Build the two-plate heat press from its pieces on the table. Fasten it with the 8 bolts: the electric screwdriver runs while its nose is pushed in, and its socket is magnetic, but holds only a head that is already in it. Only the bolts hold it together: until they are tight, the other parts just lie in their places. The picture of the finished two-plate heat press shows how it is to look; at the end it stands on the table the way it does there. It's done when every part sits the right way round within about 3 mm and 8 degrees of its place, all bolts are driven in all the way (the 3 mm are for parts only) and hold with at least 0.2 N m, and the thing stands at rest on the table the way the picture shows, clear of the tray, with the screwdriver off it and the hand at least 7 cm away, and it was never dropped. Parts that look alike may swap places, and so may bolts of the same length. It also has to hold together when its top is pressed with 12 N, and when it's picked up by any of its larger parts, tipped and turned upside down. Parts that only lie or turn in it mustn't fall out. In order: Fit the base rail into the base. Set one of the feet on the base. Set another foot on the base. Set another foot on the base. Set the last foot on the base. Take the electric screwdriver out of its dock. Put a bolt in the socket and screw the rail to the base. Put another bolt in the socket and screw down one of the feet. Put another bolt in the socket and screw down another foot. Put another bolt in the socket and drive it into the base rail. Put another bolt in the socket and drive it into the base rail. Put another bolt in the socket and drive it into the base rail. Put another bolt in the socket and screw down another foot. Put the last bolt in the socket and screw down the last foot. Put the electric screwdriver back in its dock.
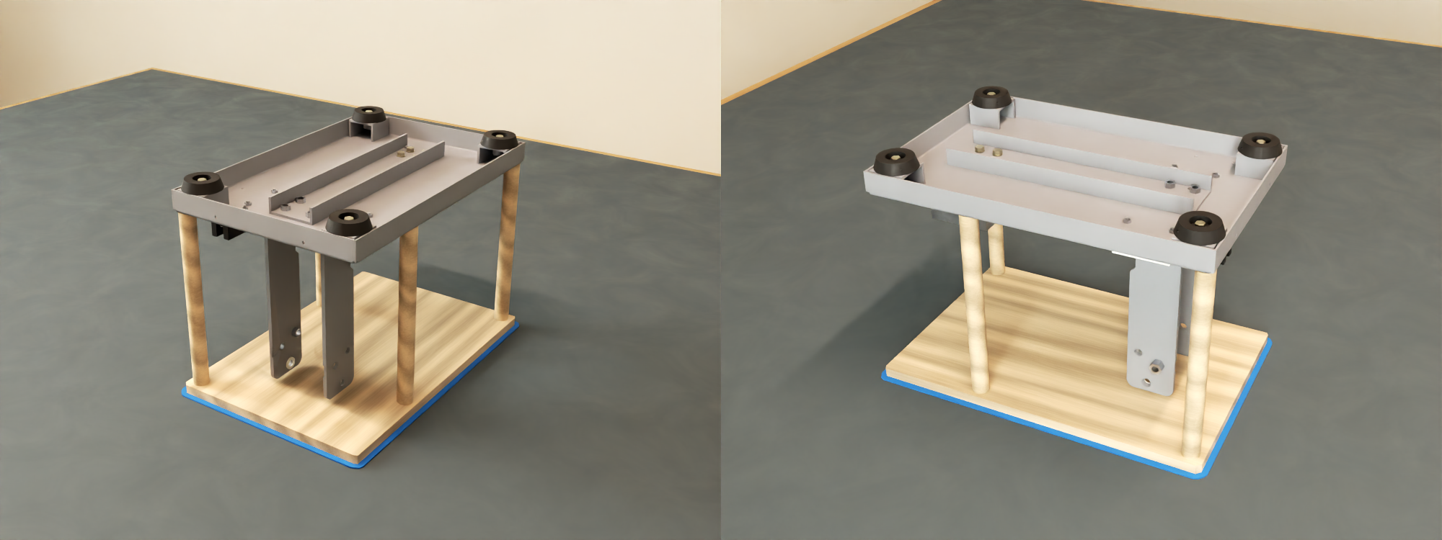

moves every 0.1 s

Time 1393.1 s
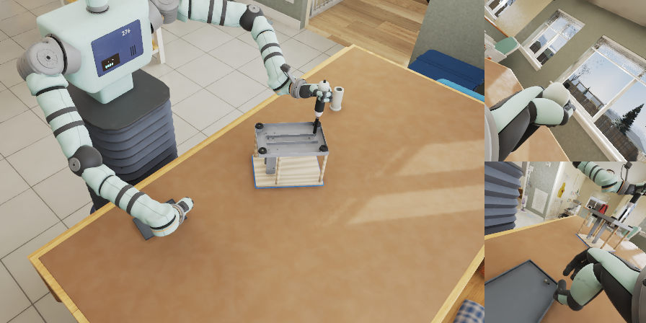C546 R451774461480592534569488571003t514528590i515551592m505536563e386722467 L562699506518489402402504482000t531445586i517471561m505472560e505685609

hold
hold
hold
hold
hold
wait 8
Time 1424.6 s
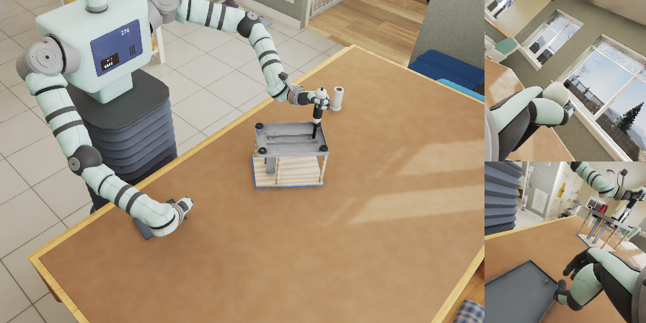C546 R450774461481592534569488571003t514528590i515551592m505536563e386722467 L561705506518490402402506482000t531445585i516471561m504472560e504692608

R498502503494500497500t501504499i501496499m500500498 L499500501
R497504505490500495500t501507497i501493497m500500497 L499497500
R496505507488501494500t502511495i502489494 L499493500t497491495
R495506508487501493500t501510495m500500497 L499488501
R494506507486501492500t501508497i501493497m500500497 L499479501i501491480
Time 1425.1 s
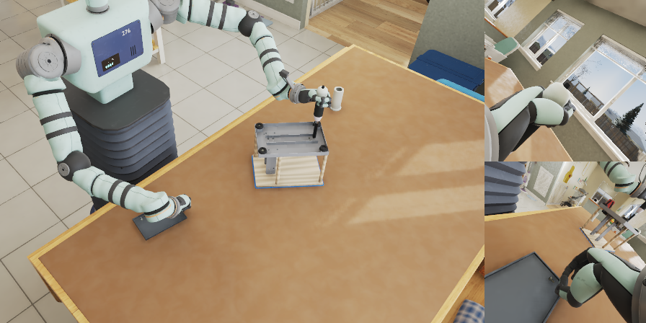C546 R449778464491599514569496572000t516535588i516544588m505536559e375730469 L561702506518489402402506482000t531446586i516471561m504472560e504690609

R494505507487501492500t500505498i500497499e480516514 L497476501m501489487
R495505506489501493500i501496499m500500497 L496481501
R496503504493501496500t499497502i499503503m500500505 L497487501
hold
Ri499503502
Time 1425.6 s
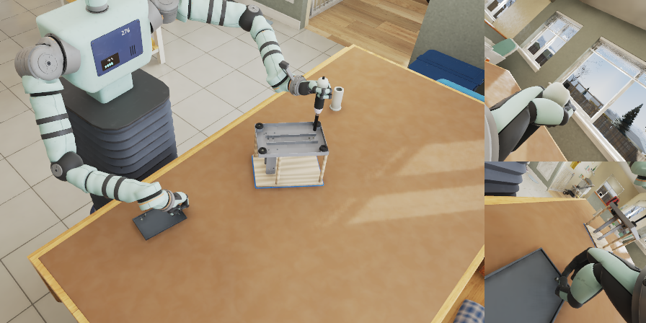C546 R448780465499600500570501571000t515533590i516546592m505536561e367736474 L560695506518489402402506482000t530446586i516471561m505472560e505686610

R499500500500500500500
L499498500
hold
hold
hold
hold
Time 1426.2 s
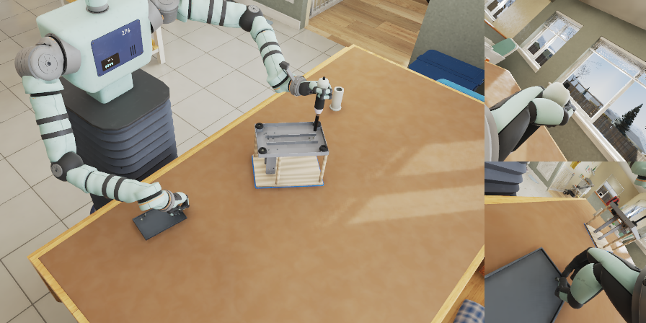C546 R448780465499600500570501571000t515532590i516547592m505536562e367736474 L561696506517489402402506482000t530446586i516471561m505472560e505686610

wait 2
R499498501 Lm500489487
hold
R499500500
R499503500
R499504500
R499503501
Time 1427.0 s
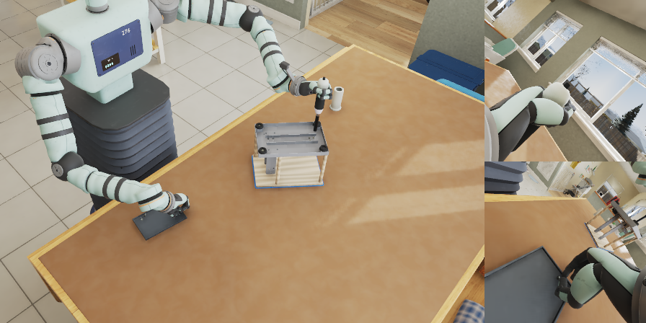C546 R448781465499600500570501571000t515532590i516547592m505536562e367736475 L561696506518489402402506482000t530446586i516471561m505472560e505686610

R498502501
R497502500
R495501499 Lm500489486
R493501499 Li502491480
R492500498
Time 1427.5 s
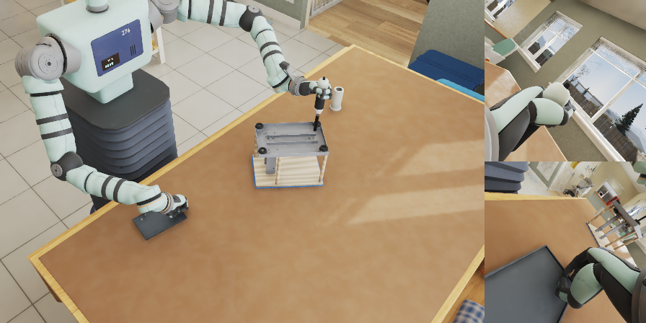C546 R447783465499600500570501571000t515532590i516547591m505536562e366736475 L561696506517488402402506482000t530446586i516471561m505472560e505686610

R492500498
R493499498i500500501
R493499498t500499500i500502500 Lm500489487
R495499499t500496500i499504500
R497498500
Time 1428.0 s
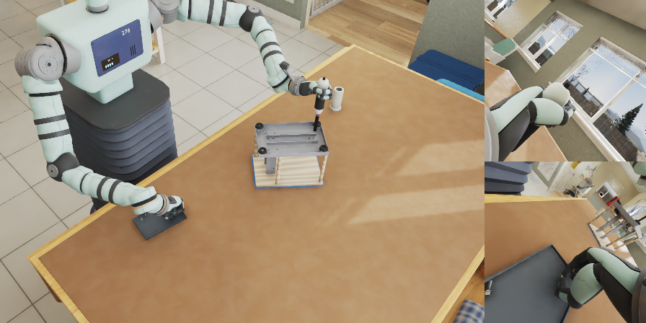C546 R444783464499600500570501571000t514531590i515548592m505536562e363737475 L561696506517489402402506482000t530446586i517471561m504472560e505686610

R498495500 Lt498490493
R499492500i500501500
R500490499503500501500
R500489497507500503500
R501490495510501505500
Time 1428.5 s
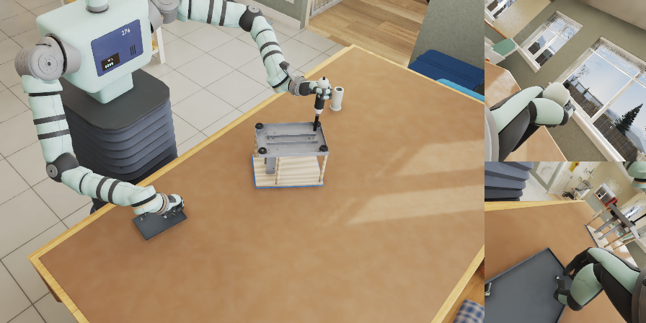C546 R444780464498600503570500571003t514528590i515551592m505537562e365735472 L561696506518489402402506482000t531446586i517471561m504472560e505686610

R502490494513501507500
R502491494514501508500 Lt498491494
R501491494514501507500
R501492495512501506500
R501493497510501505500
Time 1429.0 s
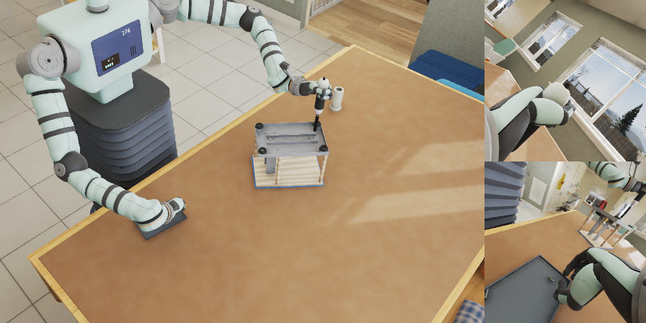C546 R445775461484594529572491569003t514528590i515551592m505537562e375727467 L561696506518489402402506482000t531446586i517471561m504472560e505686610

R500495498506500503500 Li501491480
hold
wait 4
R499498501
hold
Lt497491494
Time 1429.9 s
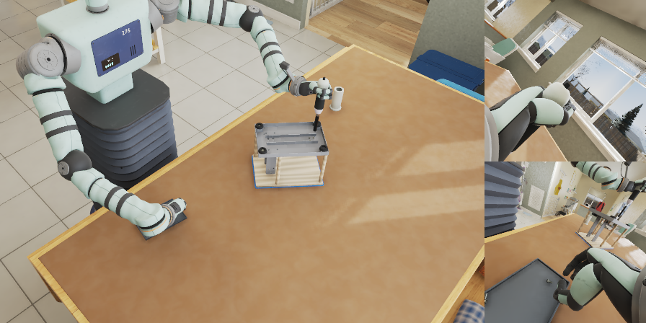C546 R445774460482592534572489568003t514528590i515551592m505537562e378725466 L561696506517489402402506482000t531446586i516471561m504472560e505686610

hold
hold
Lm500488488
hold
hold
hold
hold
hold
Lm501489487
hold
hold
hold
hold
hold
Lm500489487
hold
hold
hold
hold
hold
Li502491480
hold
hold
hold
Lm500489487
hold
hold
hold
hold
hold
Lt498491494
hold
hold
hold
hold
Li501491480
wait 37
R500497501499498500500
R503496504497493498500e507493495 Li502491480
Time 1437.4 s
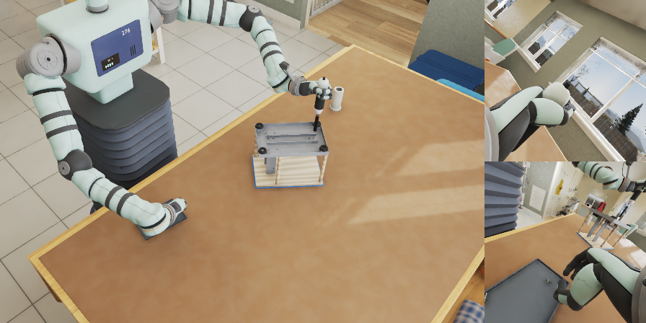C546 R446774461481593533571490570003t514528590i515551592m505537562e378725466 L561696506518489402402506482000t531445586i516471561m505472560e505686610

R505496506495488496500e508486490
R504497506493485496500e509482487
R500498504493485497500e508481487
R498500502495489498500e507485490
R498500500498494499500
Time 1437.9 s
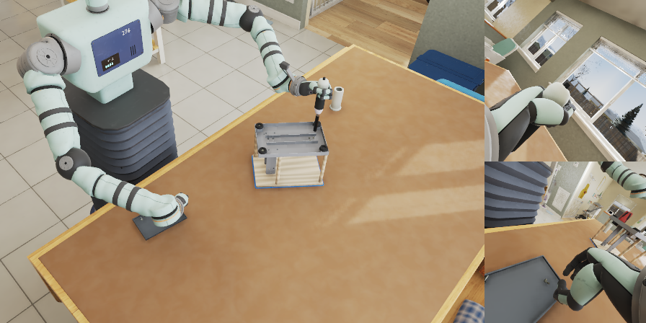C546 R447774462480596518552495585003t514528590i515551592m505537562e381717460 L561696506517489402402506482000t531445585i517471561m505472560e505686610

R498499500499498500500
R498498501
hold
hold
Li501491480m499489486
hold
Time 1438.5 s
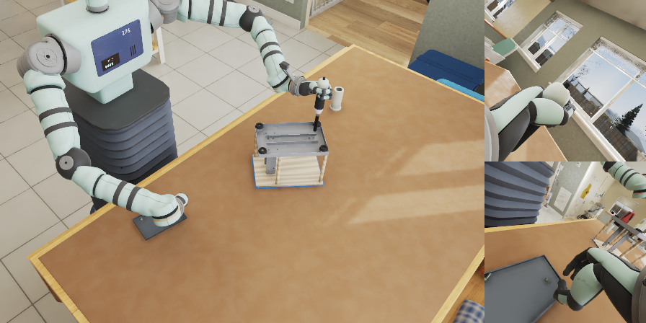C546 R447774462480596517551495586003t514528590i515551592m505537562e381717459 L561696506518489402402506482000t531445585i516471561m504472560e505686610

hold
Lm500489487
hold
hold
hold
Lm501489487
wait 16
Lm500488488
hold
hold
hold
Lt497491494
Li502491480
Lm500489487
hold
hold
hold
hold
hold
hold
hold
hold
hold
hold
hold
hold
hold
hold
Li501491480
hold
Lt498491494
hold
hold
hold
hold
hold
hold
hold
hold
hold
hold
hold
hold
Li502491480
hold
hold
hold
hold
hold
hold
hold
hold
hold
hold
hold
R498500501
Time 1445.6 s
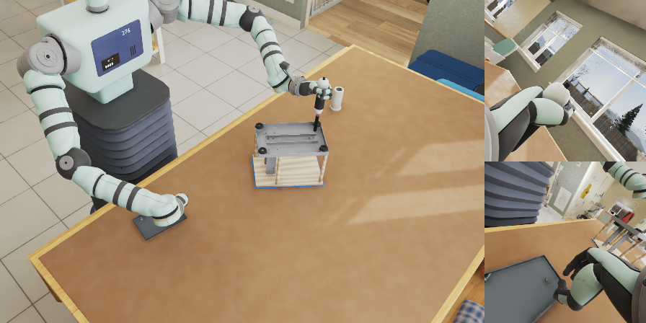C546 R447774462480596517551495586003t514528590i515551592m505537562e381717459 L561696506517489402402506482000t531445585i517471561m504472560e505686610

R495505503
R493510505500501499500
R492513505500502499500 Li501491480
R493513505500502500500
R495511504500501500500
